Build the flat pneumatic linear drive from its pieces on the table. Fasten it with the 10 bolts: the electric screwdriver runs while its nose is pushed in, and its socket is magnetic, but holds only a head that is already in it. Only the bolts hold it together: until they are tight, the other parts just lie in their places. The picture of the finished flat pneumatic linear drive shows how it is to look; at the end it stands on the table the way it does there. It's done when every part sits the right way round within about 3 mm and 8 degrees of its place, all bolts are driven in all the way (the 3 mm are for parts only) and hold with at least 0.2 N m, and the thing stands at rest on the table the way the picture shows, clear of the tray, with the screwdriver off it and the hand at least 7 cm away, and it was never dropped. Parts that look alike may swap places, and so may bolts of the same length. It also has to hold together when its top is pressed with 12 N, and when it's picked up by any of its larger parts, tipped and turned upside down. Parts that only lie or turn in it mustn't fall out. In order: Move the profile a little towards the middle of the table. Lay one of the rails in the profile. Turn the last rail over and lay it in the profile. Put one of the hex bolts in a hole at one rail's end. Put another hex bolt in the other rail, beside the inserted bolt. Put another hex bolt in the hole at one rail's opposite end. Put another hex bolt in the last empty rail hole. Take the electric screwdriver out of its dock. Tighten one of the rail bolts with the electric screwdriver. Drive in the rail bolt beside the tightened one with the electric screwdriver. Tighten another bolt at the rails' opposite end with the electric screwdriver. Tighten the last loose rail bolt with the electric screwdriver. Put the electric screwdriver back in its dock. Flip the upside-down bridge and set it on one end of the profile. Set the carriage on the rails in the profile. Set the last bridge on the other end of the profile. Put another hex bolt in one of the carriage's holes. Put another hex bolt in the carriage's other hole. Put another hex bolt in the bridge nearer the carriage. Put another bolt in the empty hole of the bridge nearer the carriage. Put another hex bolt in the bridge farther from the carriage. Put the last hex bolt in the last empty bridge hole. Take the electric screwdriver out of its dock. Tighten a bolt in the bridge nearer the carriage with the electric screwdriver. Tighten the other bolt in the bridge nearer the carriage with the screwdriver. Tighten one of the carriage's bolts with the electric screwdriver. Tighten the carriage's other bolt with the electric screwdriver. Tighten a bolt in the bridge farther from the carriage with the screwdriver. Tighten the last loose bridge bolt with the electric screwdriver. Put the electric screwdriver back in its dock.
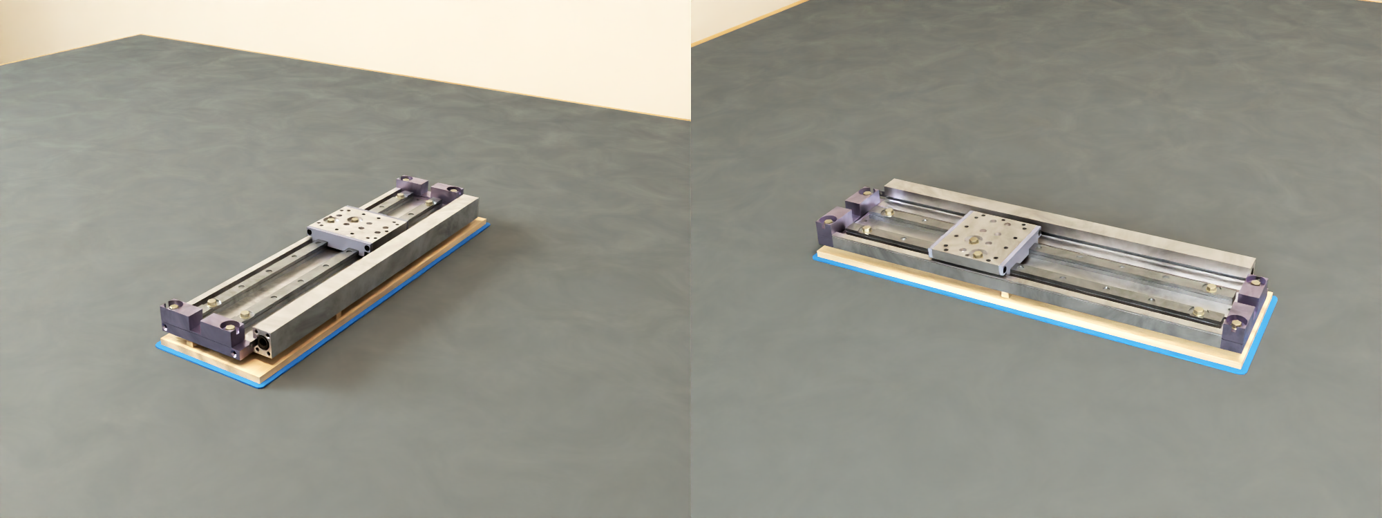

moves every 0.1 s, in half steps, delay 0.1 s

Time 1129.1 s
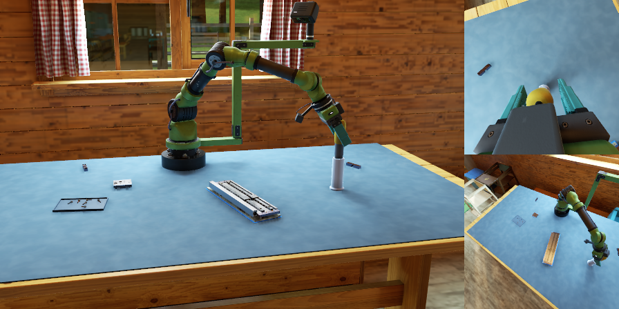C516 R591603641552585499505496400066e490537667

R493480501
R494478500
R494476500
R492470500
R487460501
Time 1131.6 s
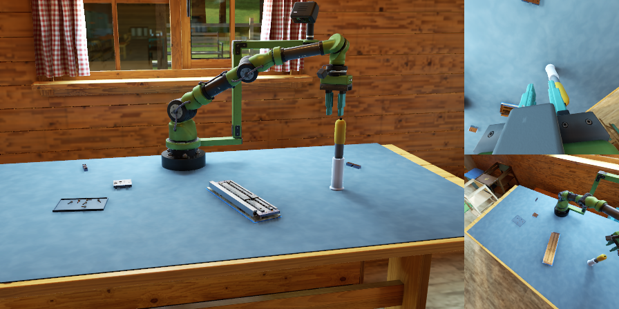C516 R586585660499600494586497448029e515550685

R507508518483468508500
R510512519482468507500
R511512520482470507500
R512512521482470507500
R514512520482468504500e490484504
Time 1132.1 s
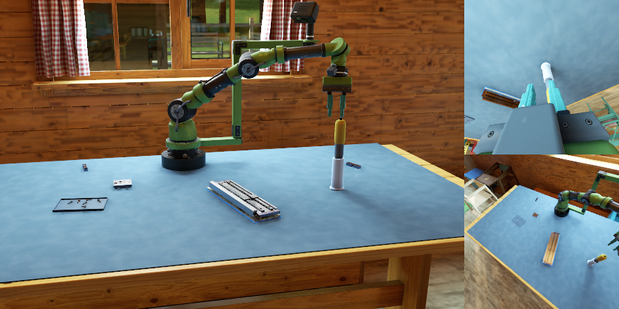C516 R588588665496597476597498477029e515546691

R515514521480468503500
R517514523480470500500e489486500
R519514529482468501500
R521514530480468500500e494492500
R524518533480468497500
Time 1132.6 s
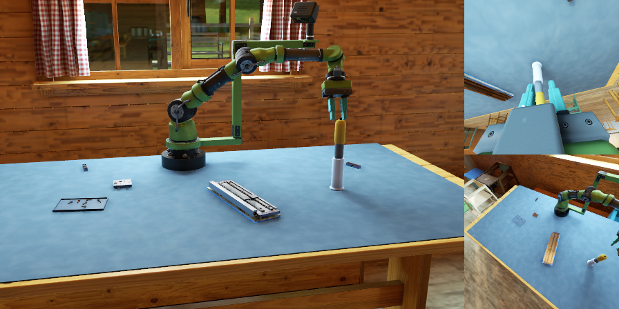C516 R593592672504591458600499507029e513542692

R526524533482470495500
R528532537482470495500e501502501
R529542547482470495500e510514496
R535552556482470495500e518526496
R537560561486474494500e528538503
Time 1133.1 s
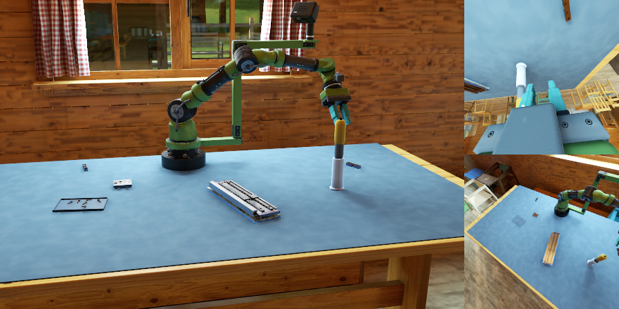C516 R600599682522581446593499536029e513543692

R537566564489478494500e535550505
R537568564490480496500e540562503
R536566560492482494500e540570506
R530564551492486494500e534566509
R525562540493490496500
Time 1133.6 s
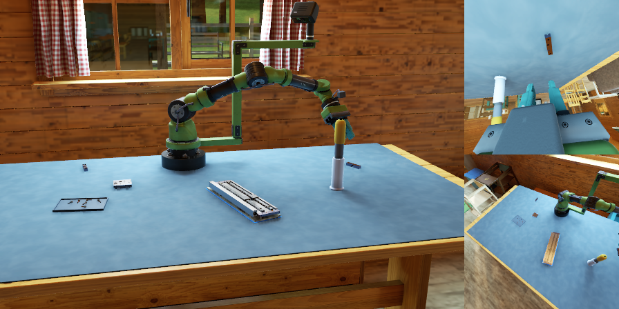C516 R609615698536574443584500554029e523557694

R514556526497492497500
R506546509
R501528501
hold
R500502500
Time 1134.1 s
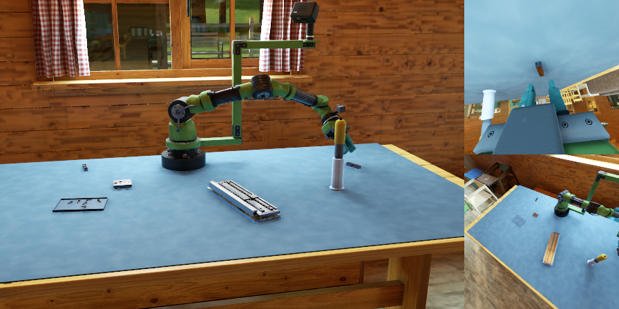C516 R613630706542571443580500560029e527567697

hold
hold
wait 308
R501508499
R507526493
R509538489e508532500
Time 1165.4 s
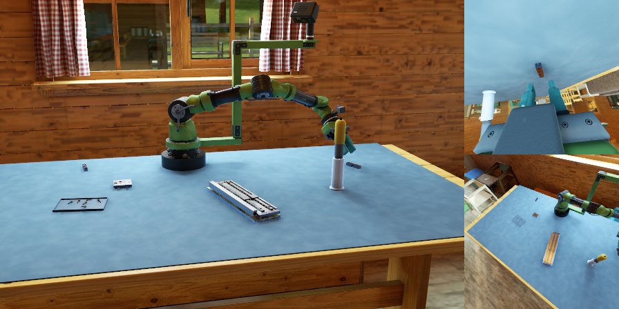C516 R613631706542571444580500560029e527567697

R507538490
R507530493
R506524494
R503518497
R501510499
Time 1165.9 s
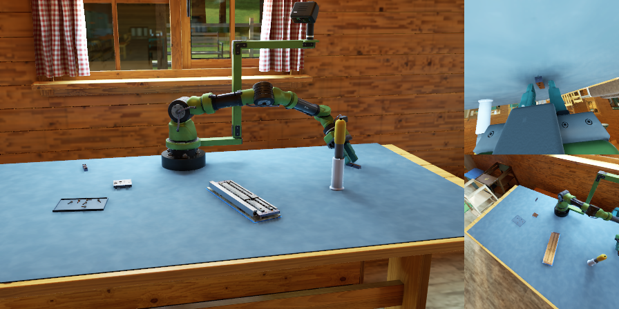C516 R615640704542571444580500560029e529574697

hold
R500500500500502500471
hold
hold
hold
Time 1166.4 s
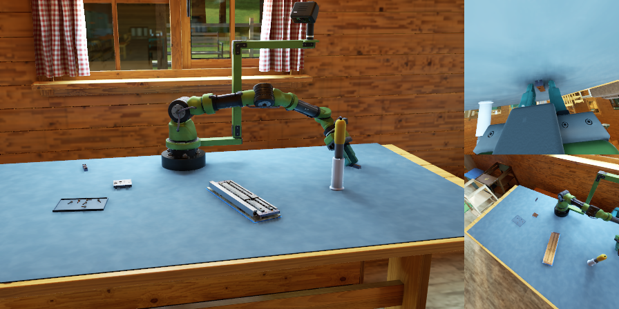C516 R615641704542571443581500559029e529575697

hold
hold
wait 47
R497492497501500501500e499500490
R490474493504502504500
R472462483510504507500
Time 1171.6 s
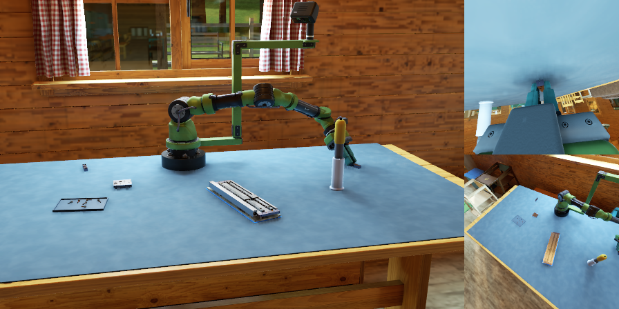C516 R615641704542571443581500559012e529575697

R448460472520508512500
R428468461527512516500
R423478455529514519500e454466422
R423484455529514519500
R420484458531514517500
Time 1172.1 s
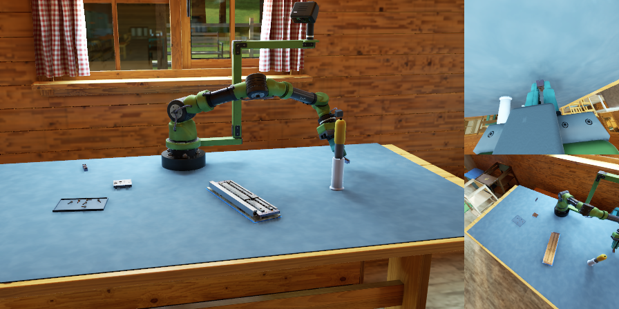C516 R601632695528585455585499552012e521564681

R421486459531514517500e443486427
R424488457532514516500
R426490455532514516500
R430488457532514513500e439502440
R431492458532514513500
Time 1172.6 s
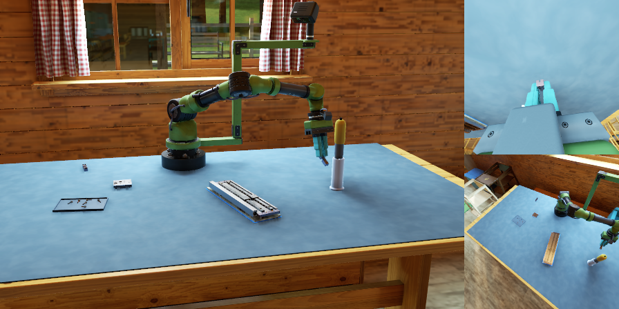C516 R580628682510597479591500541012e505559661

R433498457532514513500
R437500458532512510500e440518452
R438500462532512510500
R438498462532514510500
R443496461534514509500e441524465
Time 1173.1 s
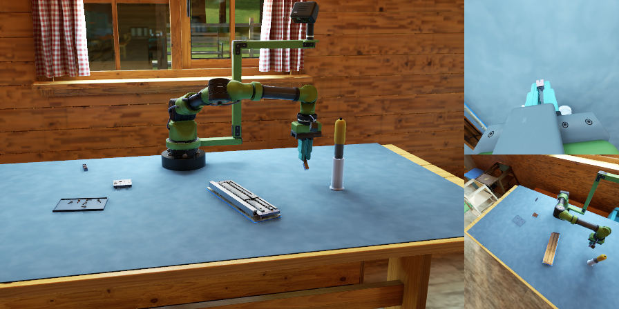C516 R562627671498600509596500529012e488563647

R444498460535512508500
R445500461534512506500
R445502461534514506500
R447506462534514506500
R448508464532512505500e455536482
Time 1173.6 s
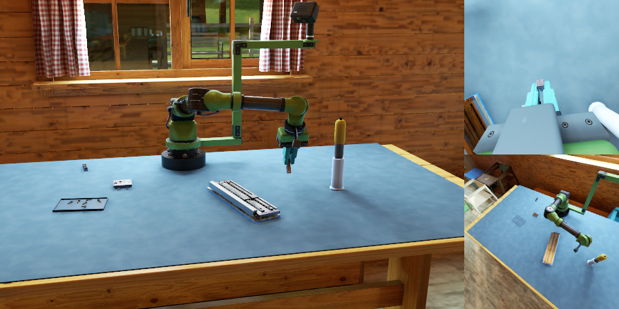C516 R547627659494591541599499516012e473570638

R451510464534512503500
R454512464533512502500
R458518465527512502500
R469524474520508500500
R486528488510504502500
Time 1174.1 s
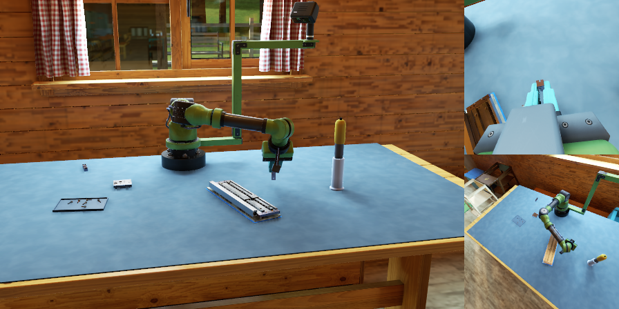C516 R534630649497574567600500504012e462579634

R499524499
R501518501
R500510500
R500510500
hold
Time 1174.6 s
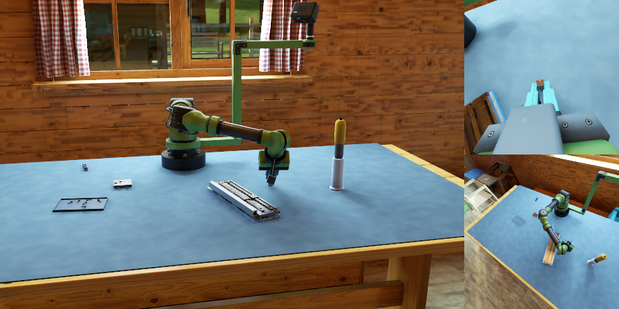C516 R533634648498571571600500502012e462582634

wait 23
R500510500497500500517
hold
hold
hold
hold
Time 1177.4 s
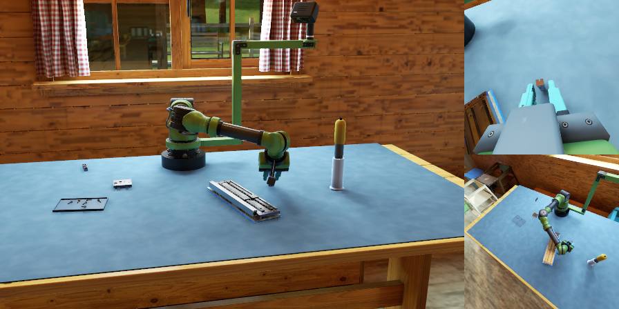C516 R533636648498571570600500503029e462582634

hold
hold
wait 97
R500492500496500499500
R500484500489500500500
R499486501479500501500e486478503
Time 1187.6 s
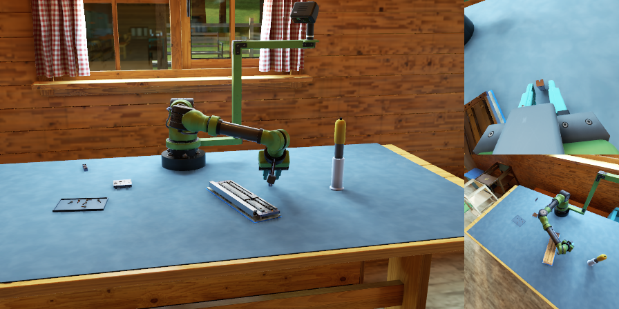C516 R533634648499573568600499503029e461582634

R500494503469500500500
R500498503465502501500
R500500503465502501500
R501502501463500499500
R501502501463500499500e491472506
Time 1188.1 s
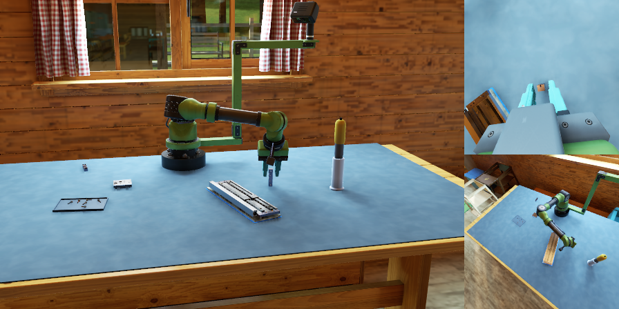C516 R533633648499589546600500502029e457574635

R500502503465502501500
R500502503465502501500
R500502503465500501500
R500500503465500501500e508468511
R500500503465500501500
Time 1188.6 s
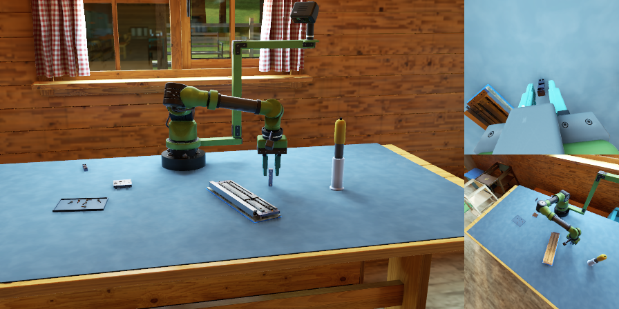C516 R533634649500600510600500501029e456565637

R501500501462500501500
R501498501462502501500
R500498503465502501500e527470516
R500498503465500501500
R499498504463500502500
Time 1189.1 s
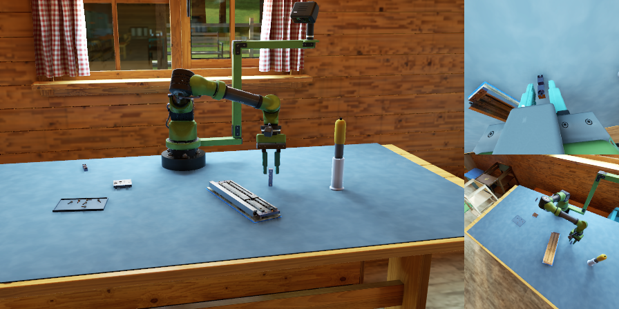C516 R533633650500597475600500500029e461555642

R499496504463502502500
R500494503465502501500
R501494504465500501500e551478526
R501496504465500504500
R501496504463502502500
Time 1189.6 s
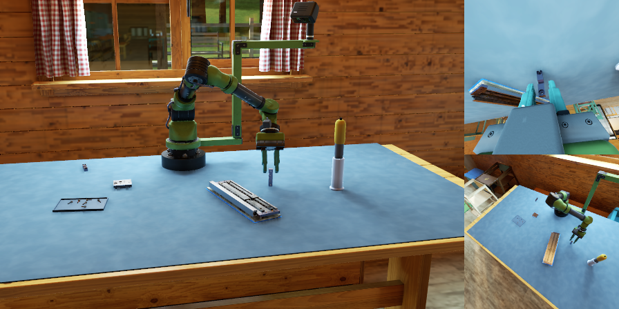C516 R533632651500583444600500500029e473547649

R500494503465502501500
R500492503465500501500
R499492504463500502500e562498538
R500492506466502502500
R501492507469502502500
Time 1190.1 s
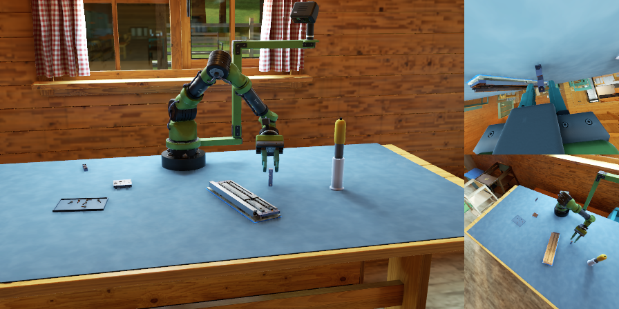C516 R533630652499559419600500499029e489543660

R500492506473500501500
R500494503482500501500
R499498501490500501500
hold
R500500500
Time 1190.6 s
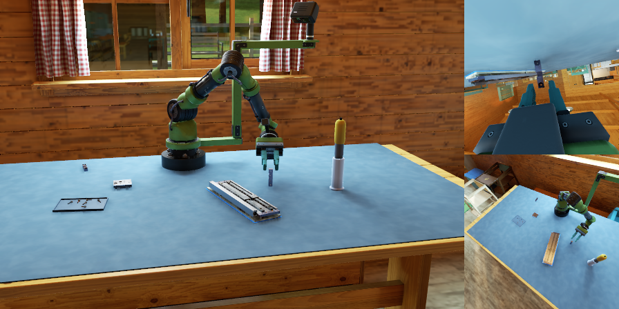C516 R533629653498543410600500498029e500544668

hold
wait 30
R500510497499498499500
R497520494499494499500
R496522493500494500500
R496520493500496500500
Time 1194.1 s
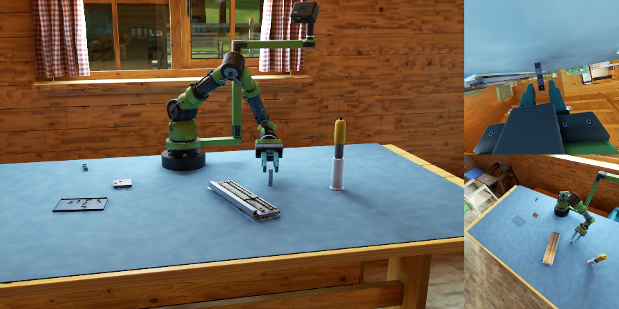C516 R533631652500542409600500500029e501545668

R497518494e508508503
R500514497500498500500
R500508497
hold
hold
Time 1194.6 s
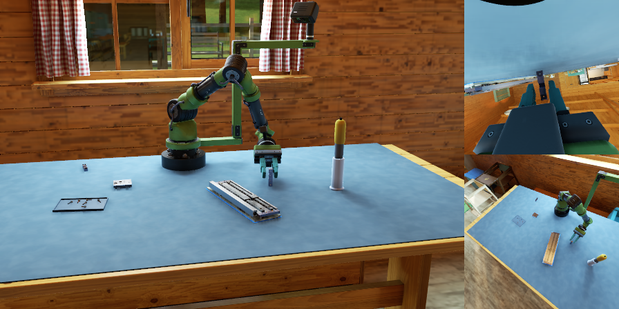C516 R532635651502542409600500503029e503547668

R500500500500500500471
hold
hold
hold
hold
hold
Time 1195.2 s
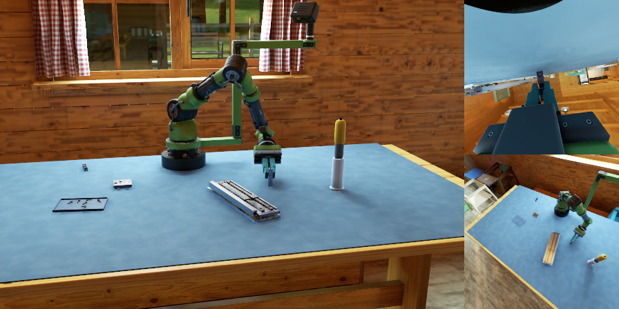C516 R532635651502542409600500503012e503547668

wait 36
R500490497501502501500
R499472490506504500500
R496466479513508499500
R489472463521516499500
R486478455528520498500
R488484453530522496500
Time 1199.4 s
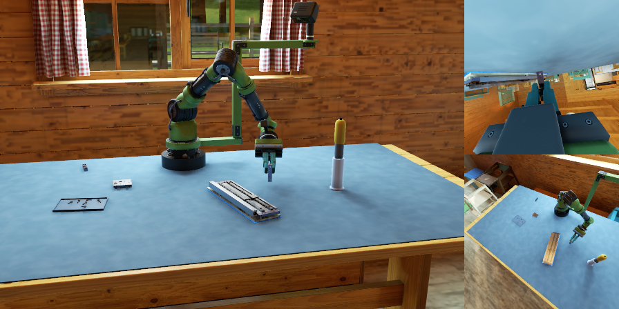C516 R531629646496551414600500495012e493541664

R488488453530522493500
R488490453530520493500
R488490453528520492500
R489490455528522492500e449510474
R491492456527520490500
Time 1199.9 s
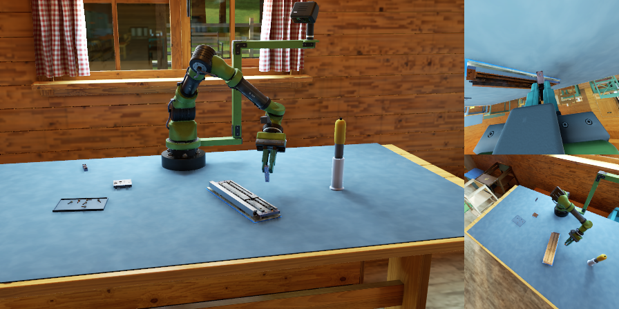C516 R528626633483574434597500475012e475539656

R494496456528520489500
R494498456527522488500
R494496459526522486500
R495498457526520486500
R496502453527520485500e476534473
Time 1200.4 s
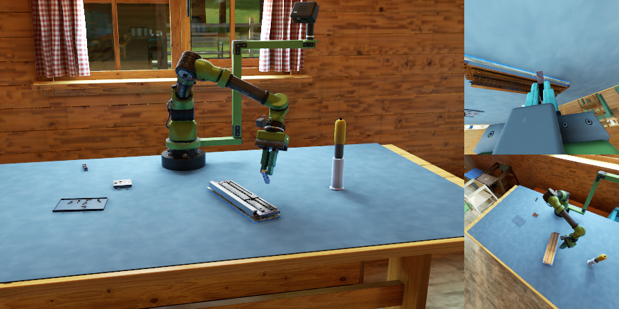C516 R527624621481590460590500456012e465544649

R498502452526522483500
R498502452523522483500
R498502455521520482500
R496502453523520481500
R496504453522522479500e485544479
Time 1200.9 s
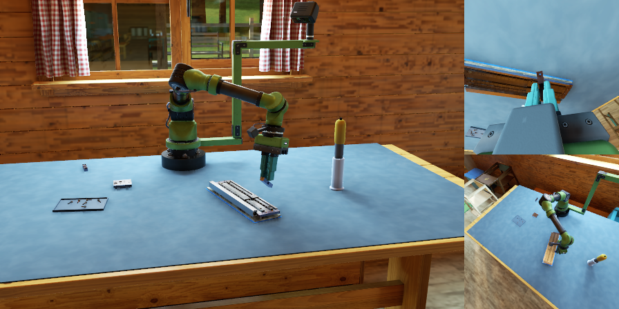C516 R526625608490599487579500439012e461553643

R495506452520522478500
R494506450520522478500
R498504452519520476500
R501506452519520476500
R502506451517522475500
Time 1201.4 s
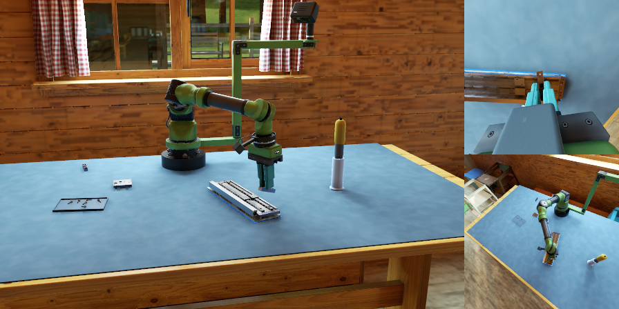C516 R525626594510599508565500424012e458564638

R502506451516522476500
R502508451513520476500
R502514459510516479500
R502518473506510486500
R500516486504506493500
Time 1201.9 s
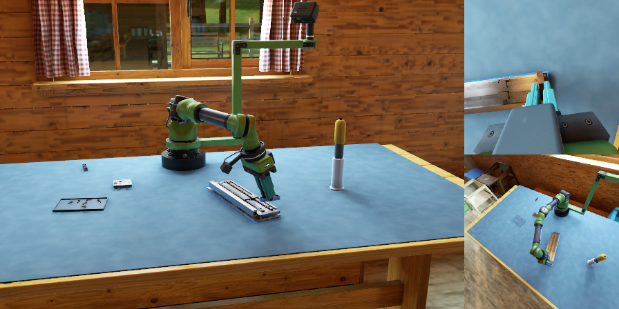C516 R526628582534592519550500413012e463576635

R500508494
hold
hold
hold
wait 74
R500508500
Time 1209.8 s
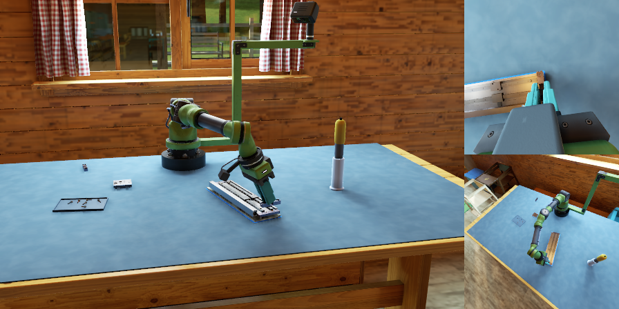C516 R526630580537591520547500412012e464578635

R500518500
R499520501
R499514501499502499500
R500508500
R500506500500500500500
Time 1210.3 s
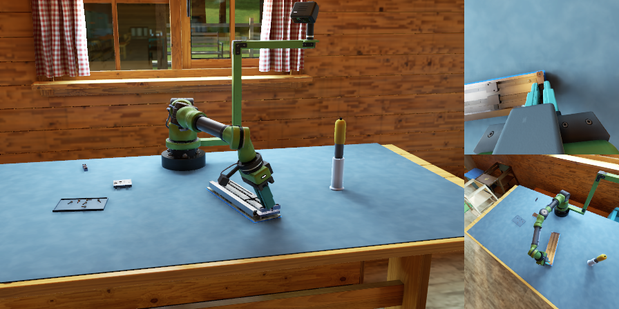C516 R526634580538591519547499412012e463580634

R500506500
R499506501
R497506500
hold
hold
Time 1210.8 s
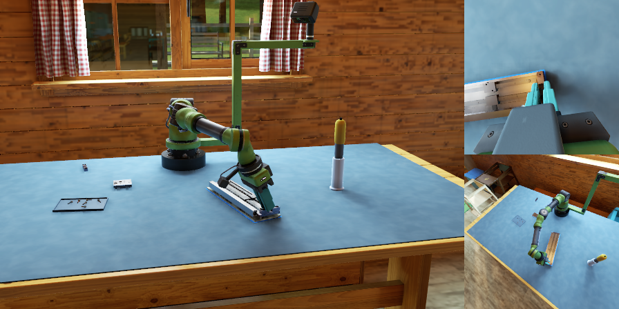C516 R526636580537591519547499412012e462580634

R500502500
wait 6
R500502500500500500515
R500502500500500500508
hold
hold
hold
hold
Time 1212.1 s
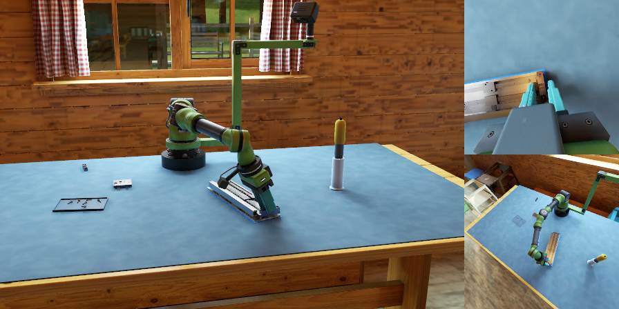C516 R526636580537591519547499412027e462581634

hold
hold
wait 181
R497494500
R490476504
R476460512499500501540e460476502
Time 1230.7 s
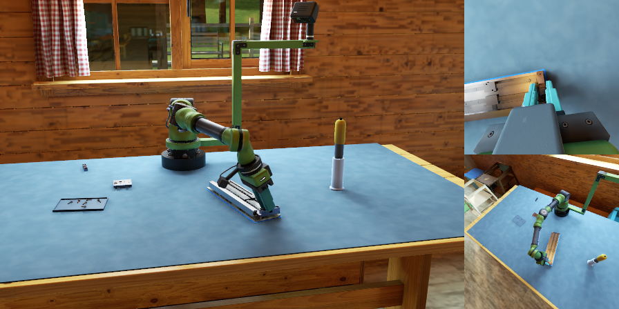C516 R525635580537591519547499412020e462580634

R447458526499502504540
R420468538497504506540
R409474544497504506540
R407480545498504507540e396464534
R407482545498504507533
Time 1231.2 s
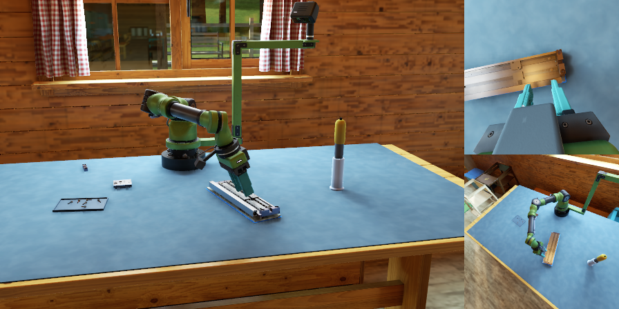C516 R507626588534593515544499410047e439570637

R410484545498504507500
R410486545500506508500e423470550
R409488547500506508500
R410490548498504507500
R417492544498504507500
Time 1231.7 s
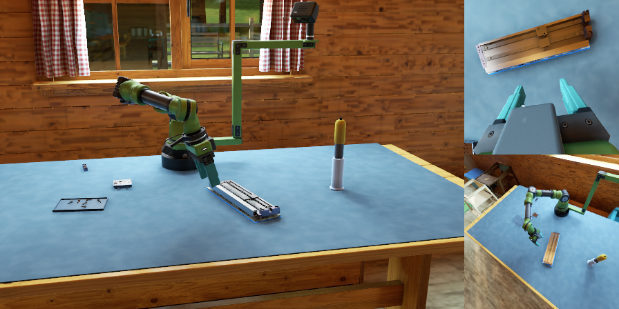C516 R484622599529595512540499408073e415562649

R443494530500502506500e463486539
R466496516500500503500
R476498512500500503500
R476498512500502503500
R474498511500502503500
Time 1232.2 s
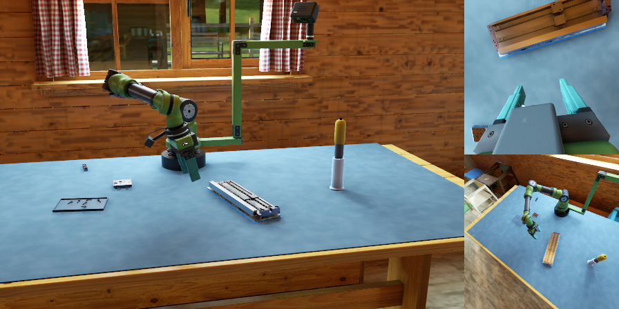C516 R469621606525596509538499408073e405557660

R479502518501498504500e507462521
R479502518e548402535
R457496519499504504500e569376553
R429494530497508506500e575382569
R412498547496508507500e577402573
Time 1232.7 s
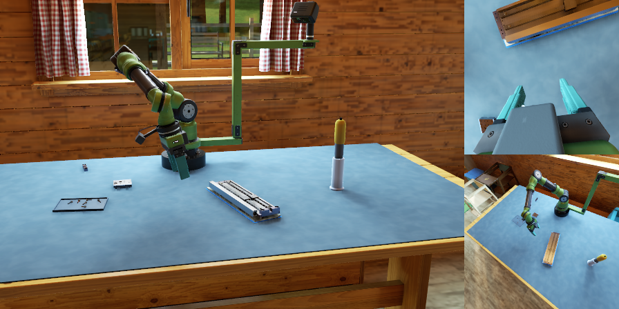C516 R459620611521597509537500407073e412540669

R409502552496506510500
R410504554498506510500
R412506555498506510500
R416510560497506511500
R423516567497506511500
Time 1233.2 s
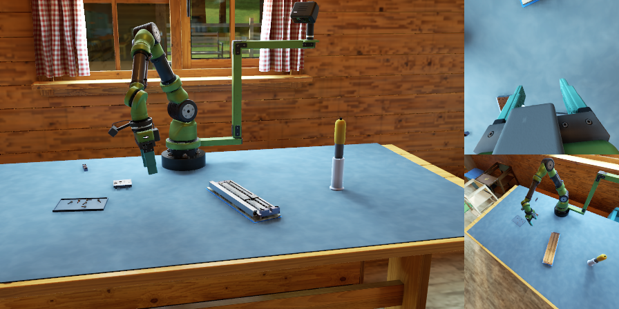C516 R434621625513599504531500405073e428521686

R428518573498506510500e542480526
R432522574498506510500e538484522
R435524571498506513500e527490516
R437524567500506511500e515494510
R447522554500506508500
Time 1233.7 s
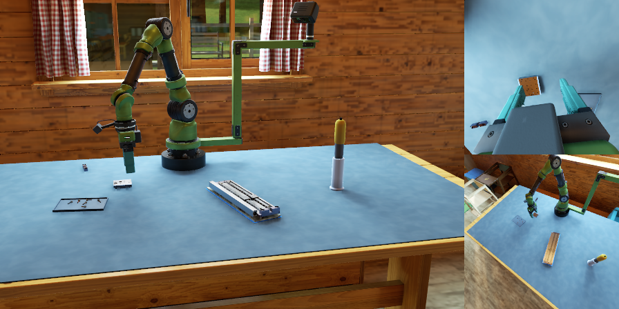C516 R414627644503600501525500403073e437516693

R463524536500504506500e499502493
R480522520499502504500
R493512507
hold
hold
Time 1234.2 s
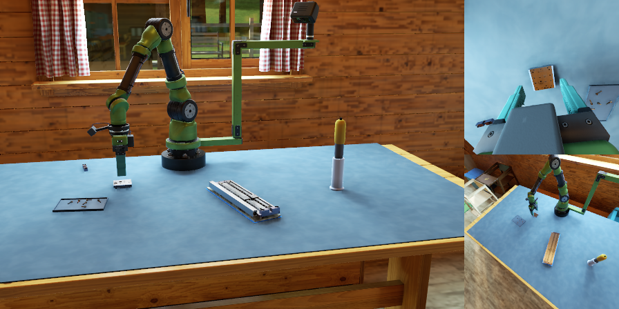C516 R407632651500600499523499403073e437516693

hold
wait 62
R500504500
R500520500
R501536499501500501500
R503538497
